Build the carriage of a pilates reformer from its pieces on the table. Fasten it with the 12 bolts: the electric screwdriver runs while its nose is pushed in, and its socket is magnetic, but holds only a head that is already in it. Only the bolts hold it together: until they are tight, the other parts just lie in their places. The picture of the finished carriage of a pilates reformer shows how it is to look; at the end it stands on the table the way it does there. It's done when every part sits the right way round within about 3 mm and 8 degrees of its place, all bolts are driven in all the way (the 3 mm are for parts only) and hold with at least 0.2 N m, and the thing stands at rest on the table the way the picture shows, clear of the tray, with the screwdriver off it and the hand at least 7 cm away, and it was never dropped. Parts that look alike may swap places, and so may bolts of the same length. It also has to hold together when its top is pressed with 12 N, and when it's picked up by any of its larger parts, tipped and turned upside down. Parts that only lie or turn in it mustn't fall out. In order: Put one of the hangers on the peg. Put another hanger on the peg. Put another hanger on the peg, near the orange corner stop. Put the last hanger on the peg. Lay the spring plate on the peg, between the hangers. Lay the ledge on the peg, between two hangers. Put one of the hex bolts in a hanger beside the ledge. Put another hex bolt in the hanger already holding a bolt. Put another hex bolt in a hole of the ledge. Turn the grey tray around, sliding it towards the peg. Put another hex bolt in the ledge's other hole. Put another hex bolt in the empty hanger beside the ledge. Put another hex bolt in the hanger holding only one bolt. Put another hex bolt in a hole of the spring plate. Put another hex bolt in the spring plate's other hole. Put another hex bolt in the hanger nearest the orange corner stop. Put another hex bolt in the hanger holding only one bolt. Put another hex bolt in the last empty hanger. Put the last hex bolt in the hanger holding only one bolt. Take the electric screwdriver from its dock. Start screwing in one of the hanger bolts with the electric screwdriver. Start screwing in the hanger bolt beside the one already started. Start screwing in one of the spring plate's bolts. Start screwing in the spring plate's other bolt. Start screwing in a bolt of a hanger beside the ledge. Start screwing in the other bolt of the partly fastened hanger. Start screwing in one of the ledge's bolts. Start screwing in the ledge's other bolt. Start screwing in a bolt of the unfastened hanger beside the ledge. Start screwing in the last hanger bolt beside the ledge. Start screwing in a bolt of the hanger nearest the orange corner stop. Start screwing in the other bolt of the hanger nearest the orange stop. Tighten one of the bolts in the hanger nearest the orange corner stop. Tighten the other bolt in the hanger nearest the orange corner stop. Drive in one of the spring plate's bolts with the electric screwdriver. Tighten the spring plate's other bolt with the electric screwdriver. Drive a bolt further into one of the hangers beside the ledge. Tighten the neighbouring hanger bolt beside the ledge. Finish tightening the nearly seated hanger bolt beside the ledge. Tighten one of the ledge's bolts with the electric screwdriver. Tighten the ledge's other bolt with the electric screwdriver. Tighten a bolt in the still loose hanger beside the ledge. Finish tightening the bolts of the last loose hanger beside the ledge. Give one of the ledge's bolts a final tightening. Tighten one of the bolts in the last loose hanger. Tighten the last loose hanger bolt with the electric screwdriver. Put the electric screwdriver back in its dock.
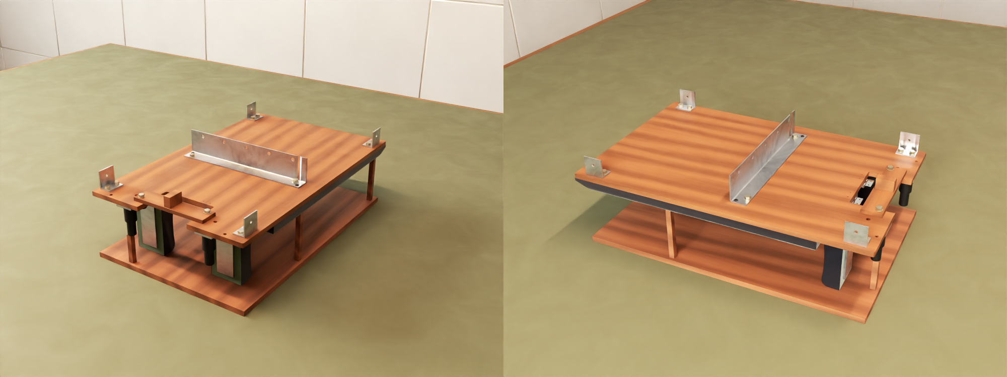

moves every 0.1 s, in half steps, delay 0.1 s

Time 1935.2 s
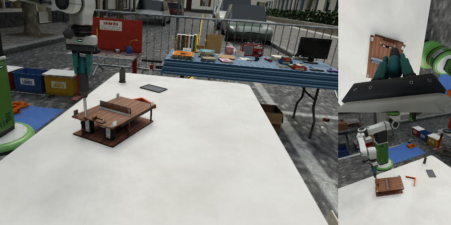C521 R428560494500600497400500500032e348490513

hold
hold
hold
hold
hold
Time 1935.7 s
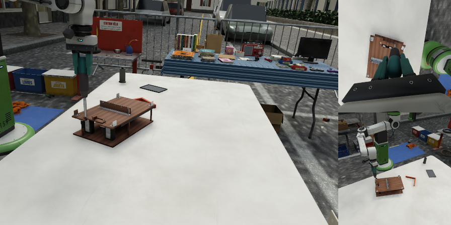C521 R428560494500600497400500500032e348489513

hold
hold
R498500500
R498502500
R498506500
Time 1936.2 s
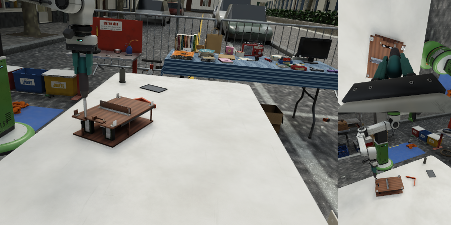C521 R428560494500600497400500500032e347489513

R498510500500502502500
R498510500
R498506500500502500500
R498500500
R500494502500502502500
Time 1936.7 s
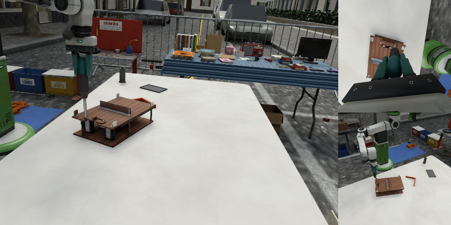C521 R428561494501600497400501501032e347490513

R500494502500502502500
R498496502500502502500
hold
R498498500502502502500
R500498500502504502500
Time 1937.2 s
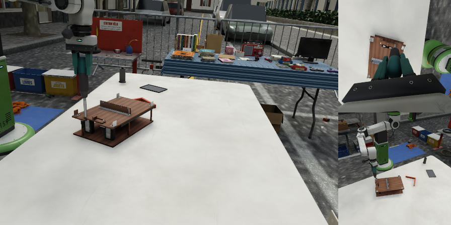C521 R428560494501600497400501503032e347490513

hold
hold
hold
hold
hold
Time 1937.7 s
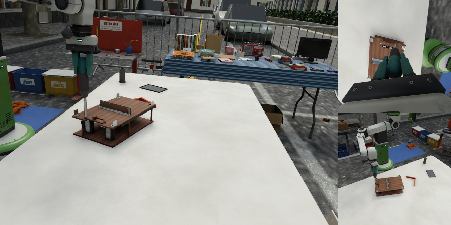C521 R428560494500600497400500505032e348490513

hold
hold
hold
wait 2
R498500500500502500500
R498504500
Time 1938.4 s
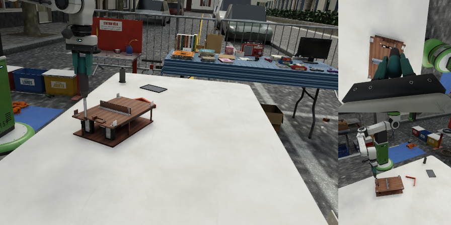C521 R428560494500600497400500505032e348490513

R500508500500502502500
R502510500
R500506500
R498500500500502500500
R498492500
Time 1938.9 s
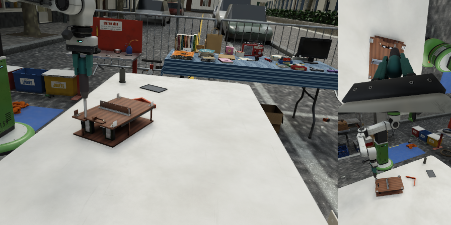C521 R428561494500600497400500506032e348490513

R498492500500502502500
R498494500500502502500
R498494500500502500500
R498496500500502500500
R500496500500502502500
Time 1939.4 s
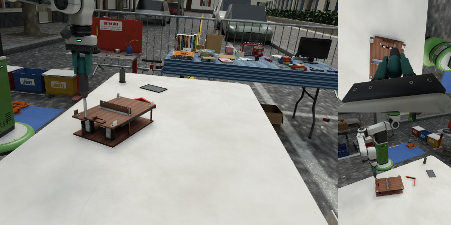C521 R427560494501600497400501508032e347490513

R500498500500502502500
hold
hold
hold
hold
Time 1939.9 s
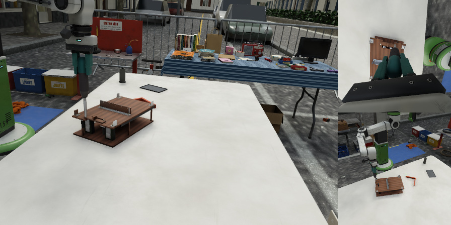C521 R428560494500600497400501509032e347490513

hold
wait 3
R500500500500502502500
hold
R498506500
R498510500500502500500
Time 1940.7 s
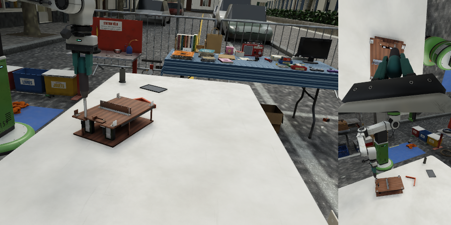C521 R428560494500600497401500510032e348490513

R500510500
R500504500500502502500
R500496502
R498492502498502500500
R498494500
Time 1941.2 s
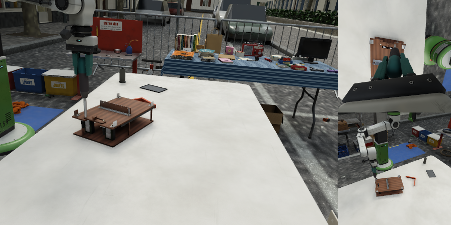C521 R428560494500600497401500512032e348490513

R500494498500502502500
R500494500500502502500
hold
R498496500500502500500
hold
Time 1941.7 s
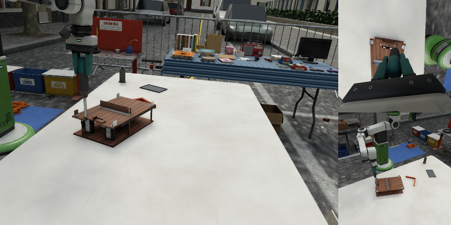C521 R428560494500600497401500513032e348490513

hold
hold
hold
hold
hold
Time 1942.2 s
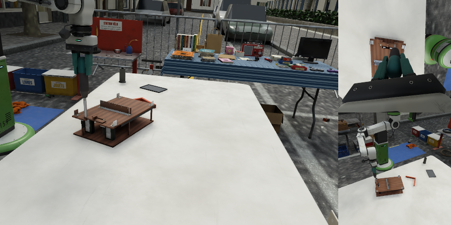C521 R428560494500600498401500514032e348490513

hold
hold
R500498500
R500500500498502502500
R500504502
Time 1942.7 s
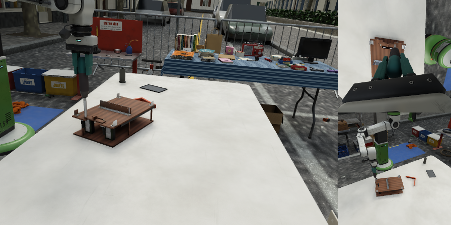C521 R428560494500600498401500514032e348490513

R498508500
R498512500500502500500
hold
R498504500498502502500
R498496500498502502500
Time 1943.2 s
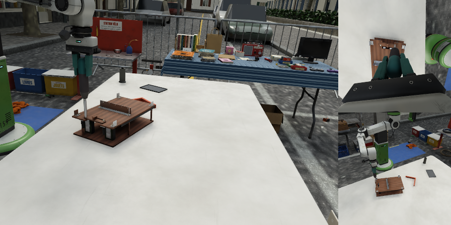C521 R428561494500600497401500516032e348490513

R498492500
R498494500500502500500
R498496500500504502500
hold
hold
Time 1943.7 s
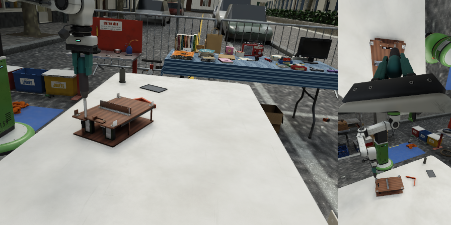C521 R428560494500600497402500518032e348490513

hold
R500498500498502502500
hold
hold
R498498498
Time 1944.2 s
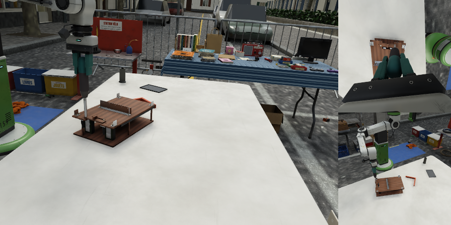C521 R428560495500600497402500519032e348490513

hold
hold
hold
hold
R498500500
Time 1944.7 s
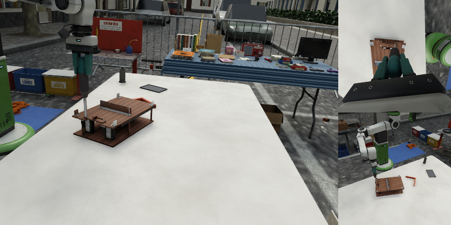C521 R428560494500600497402500519032e348490513

R498502500498502502500
R500508500
R500512498500502502500
hold
R500506500498502500500
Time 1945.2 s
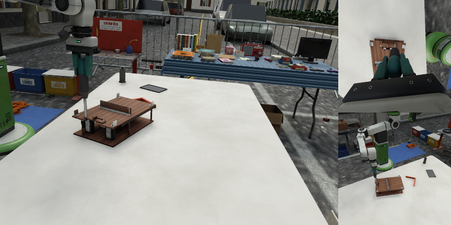C521 R428561494500600498402500521032e348490513

R498498500
R498492500498502502500
hold
R498494500498502502500
hold
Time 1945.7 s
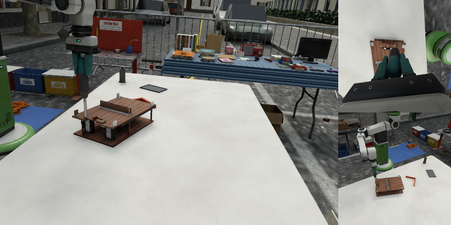C521 R428560494500600498402500522032e348490513

R498496498498502502500
R498498498498502502500
R498498498498502502500
hold
hold
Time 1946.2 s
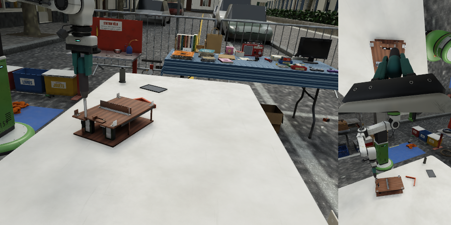C521 R427560494500600498403500524032e348490513

hold
hold
hold
hold
hold
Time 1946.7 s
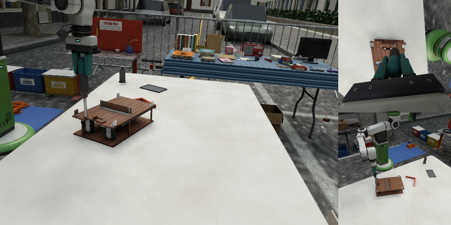C521 R427560494500600498403500524032e348490513

R498500500
R498502500498502502500
R498506500
R500510498
R500510500498502502500
R500506500
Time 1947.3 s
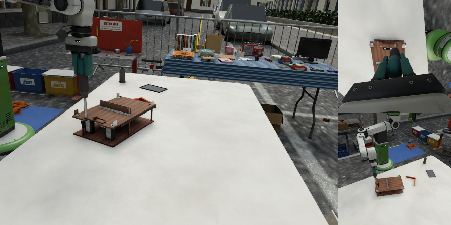C521 R427561494500600498403500525032e348490513

R498498500498502502500
R498492500e498502500
R498494500498502502500
R500494500
R500494498498502502500
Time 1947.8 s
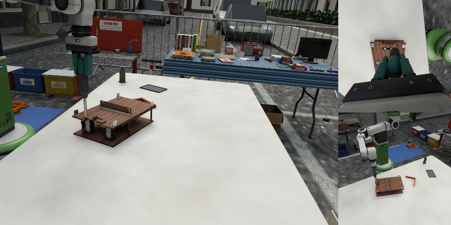C521 R427560494500600498404500527032e347491513

hold
R498496498498502502500
hold
R498496498498502502500
hold
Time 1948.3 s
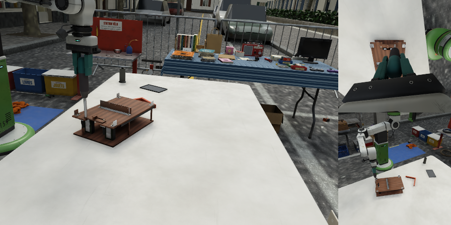C521 R428560494499600498404500528032e348491513

hold
hold
hold
hold
hold
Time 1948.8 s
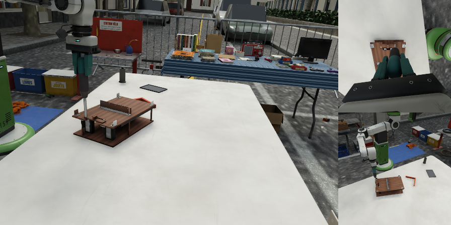C521 R428560494500600498404500529032e348491513

hold
R500500500
R500502500498502502500
R498508500
R498512500498502500500
